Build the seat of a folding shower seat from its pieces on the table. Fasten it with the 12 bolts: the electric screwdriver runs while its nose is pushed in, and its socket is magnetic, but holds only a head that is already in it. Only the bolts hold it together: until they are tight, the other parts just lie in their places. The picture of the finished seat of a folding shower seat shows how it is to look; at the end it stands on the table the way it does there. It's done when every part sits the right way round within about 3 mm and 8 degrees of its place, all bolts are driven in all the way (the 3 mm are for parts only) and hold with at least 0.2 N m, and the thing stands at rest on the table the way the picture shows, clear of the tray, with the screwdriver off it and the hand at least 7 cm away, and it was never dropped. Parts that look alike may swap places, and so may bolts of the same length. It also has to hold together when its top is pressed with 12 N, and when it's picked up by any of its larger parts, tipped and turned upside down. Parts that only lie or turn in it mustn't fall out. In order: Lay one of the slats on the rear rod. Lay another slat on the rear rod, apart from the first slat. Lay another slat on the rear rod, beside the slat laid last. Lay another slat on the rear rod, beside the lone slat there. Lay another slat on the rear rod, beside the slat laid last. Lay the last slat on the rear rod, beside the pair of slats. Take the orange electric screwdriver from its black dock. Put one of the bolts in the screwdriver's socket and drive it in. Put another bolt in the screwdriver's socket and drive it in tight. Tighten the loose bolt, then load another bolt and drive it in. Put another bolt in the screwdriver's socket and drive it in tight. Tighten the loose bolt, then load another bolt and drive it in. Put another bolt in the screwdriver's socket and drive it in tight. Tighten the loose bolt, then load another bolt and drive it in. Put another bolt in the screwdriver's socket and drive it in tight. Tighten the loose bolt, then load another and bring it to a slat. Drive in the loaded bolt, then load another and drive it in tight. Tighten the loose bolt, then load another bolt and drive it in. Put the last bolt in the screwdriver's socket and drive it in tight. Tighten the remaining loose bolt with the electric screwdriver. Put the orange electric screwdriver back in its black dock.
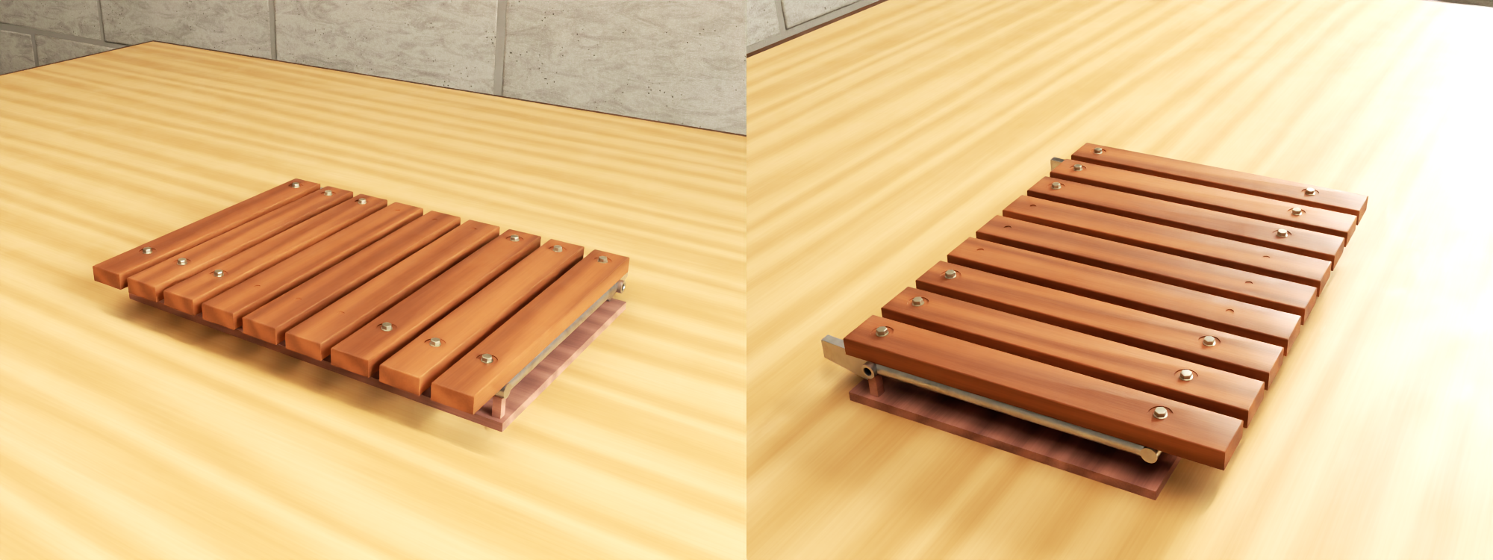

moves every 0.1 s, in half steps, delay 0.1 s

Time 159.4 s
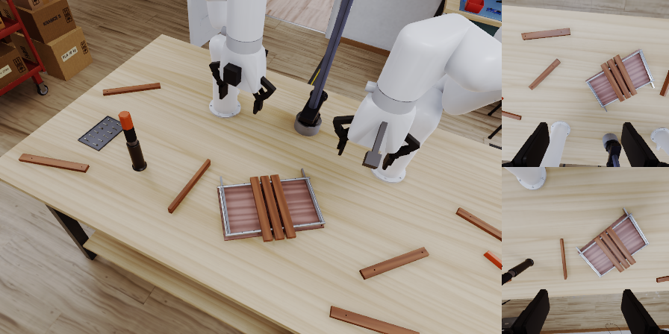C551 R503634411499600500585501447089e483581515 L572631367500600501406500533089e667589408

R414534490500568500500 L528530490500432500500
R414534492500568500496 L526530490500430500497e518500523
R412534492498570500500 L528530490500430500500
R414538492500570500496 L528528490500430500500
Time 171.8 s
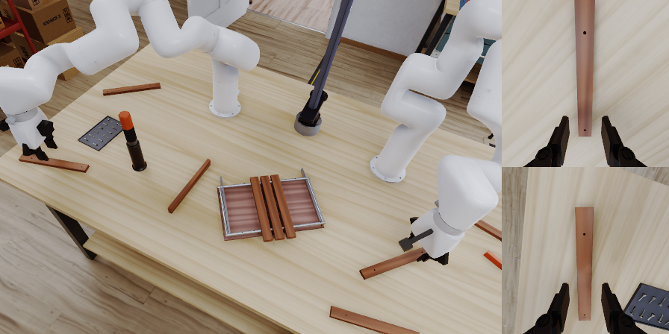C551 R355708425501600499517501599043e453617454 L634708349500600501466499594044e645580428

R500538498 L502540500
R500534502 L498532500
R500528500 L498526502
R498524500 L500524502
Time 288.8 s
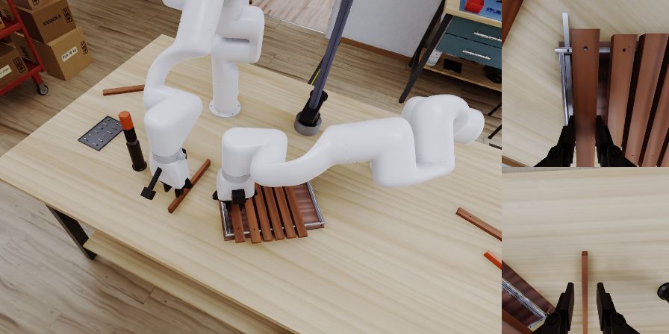C551 R460701390501600499412501547030e490586474 L505705381501600500599499517026e607617379

R502544498500498500500
R500540498
R502536500
R500526500
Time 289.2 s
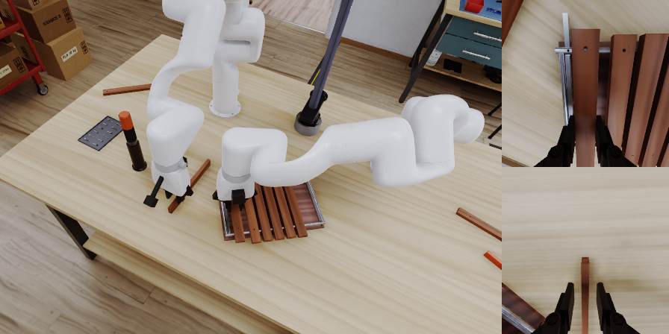C551 R460709390501600500411501547030e491588470 L505705381501600500599499517026e607617379

R498524502
R502516500
R500508500
hold
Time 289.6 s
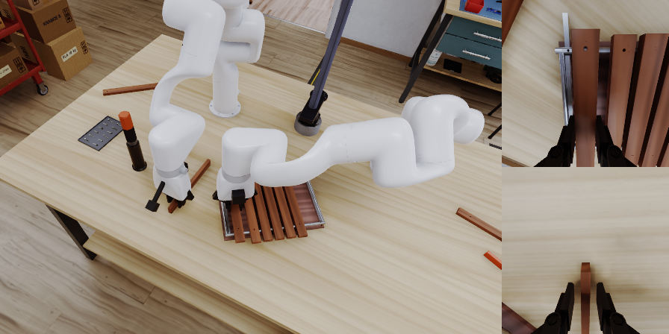C551 R461714390501600500411501547030e491590467 L505705381501600500599499517026e607617379

R500500500500500500470
hold
hold
hold
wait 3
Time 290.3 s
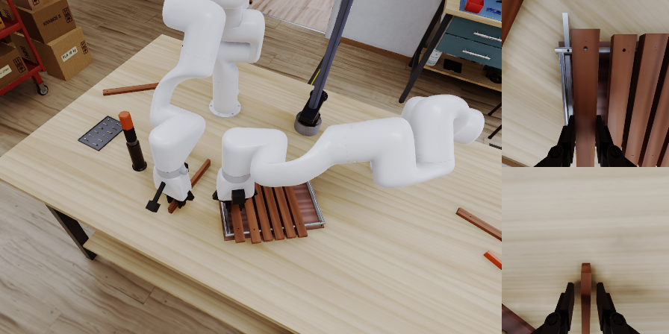C551 R461714390501600500411501546029e491590467 L505705381501600500599499517026e607617379

hold
hold
hold
hold
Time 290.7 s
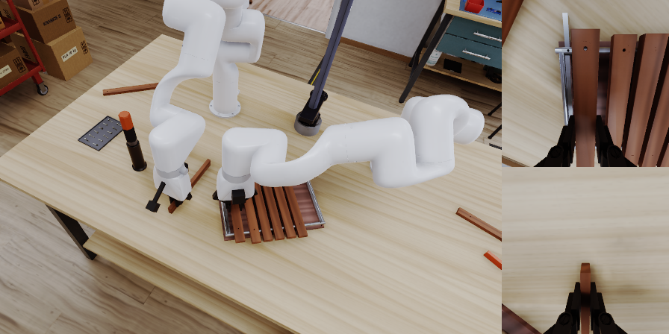C551 R460714390501600500411501546011e491590467 L505705381501600500599499517026e607617379

hold
hold
hold
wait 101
Le504516488
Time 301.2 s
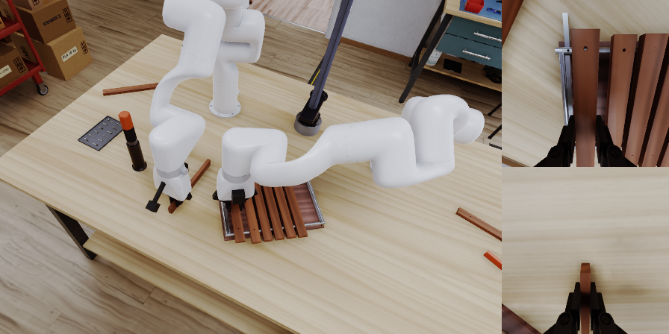C551 R460714390501600500411501546011e491590467 L505705381501600500599499517026e607617379

Le506534475
Le509546467
Le507546473
hold
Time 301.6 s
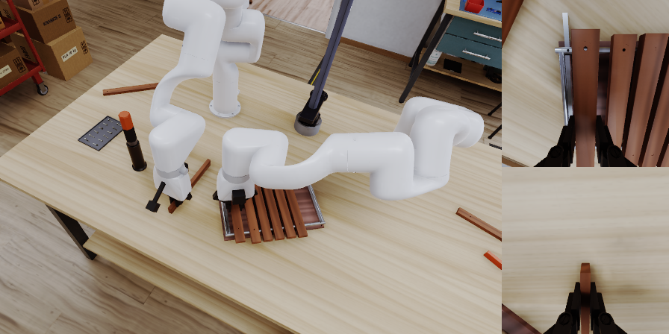C551 R461714390501600500411501547011e491590467 L505705381501600500599499517026e609625373

hold
hold
hold
hold
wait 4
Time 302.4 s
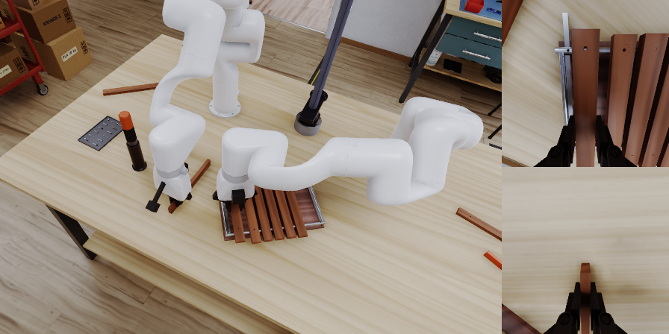C551 R460714390501600500411501546011e491590467 L505706381501600500599499517026e609626373

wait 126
L500498500
L508484501
L520464503
L543458507
L567472511
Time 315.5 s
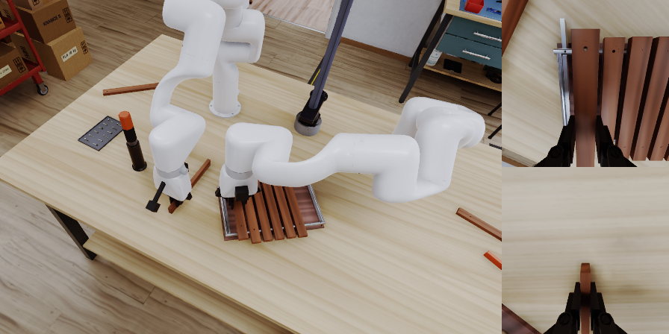C551 R461714390501600500411501546011e491590467 L509700382500600499599500517026e614622373

L587488512e580476485
L597492514
L605498517
L608500520
